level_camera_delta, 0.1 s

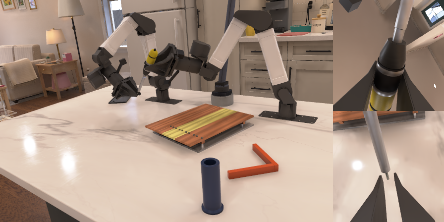R -153 302 1144, 59 68 -44, -66 9 -75, 16. L -89 178 1071, -90 -32 -28, 7 52 -85, 31. Camera 411, -3 32 95, 100 10 0

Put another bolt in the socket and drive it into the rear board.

R498502502501500501500 L500499500500500500495
